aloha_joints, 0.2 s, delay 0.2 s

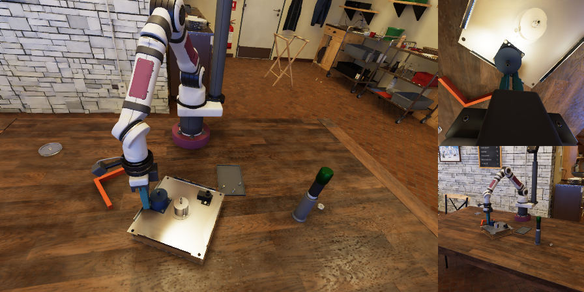R joints 21 39 98 -13 50 -128, 394 -153 834, 0 1 -100, 100 6 0, 6. Camera 755 -66 1329, -75 20 -62, 17 98 11
[0.373, 0.684, 1.718, -0.221, 0.869, -2.241, 0.07]

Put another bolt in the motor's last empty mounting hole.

[0.372, 0.688, 1.719, -0.221, 0.862, -2.237, 0.00]
